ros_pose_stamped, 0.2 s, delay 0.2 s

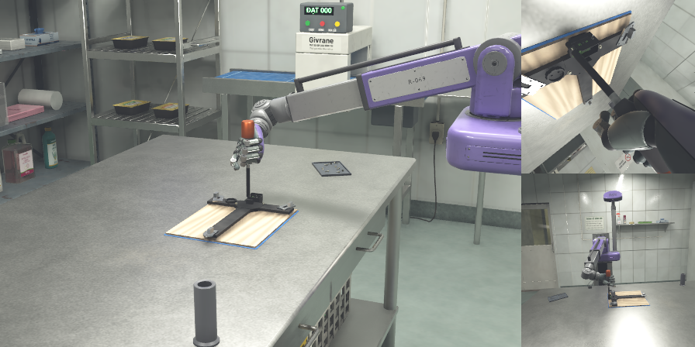R 718 108 145, 51 85 -12, -81 43 -40, 0, tips 36 65 102, 19 31 74, 6 29 74, -8 25 70, -21 27 69. Base. Camera -70 1789 652, 37 -89 -28, -92 -38 -1
pose: {position: {x: 0.7175, y: 0.1082, z: 0.1448}, orientation: {x: -0.494, y: 0.563, z: 0.200, w: 0.632}}
gripper: {position: 0.0000}
thumb: {thumb_x: 0.0360, thumb_y: 0.0653, thumb_z: 0.1020}
index: {index_x: 0.0192, index_y: 0.0314, index_z: 0.0737}
middle: {middle_x: 0.0055, middle_y: 0.0292, middle_z: 0.0739}
ring: {ring_x: -0.0083, ring_y: 0.0255, ring_z: 0.0701}
little: {little_x: -0.0208, little_y: 0.0270, little_z: 0.0692}
base: {forward: 0.0000, left: 0.0000, turn_left: 0.000}

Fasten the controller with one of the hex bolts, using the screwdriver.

pose: {position: {x: 0.7176, y: 0.1086, z: 0.1452}, orientation: {x: -0.493, y: 0.564, z: 0.200, w: 0.632}}
thumb: {thumb_x: 0.0342, thumb_y: 0.0683, thumb_z: 0.0999}
index: {index_x: 0.0199, index_y: 0.0304, index_z: 0.0706}
middle: {middle_x: 0.0055, middle_y: 0.0283, middle_z: 0.0729}
ring: {ring_x: -0.0091, ring_y: 0.0285, ring_z: 0.0541}
little: {little_x: -0.0158, little_y: 0.0280, little_z: 0.0492}
base: {forward: -0.0001, left: 0.0000, turn_left: 0.000}
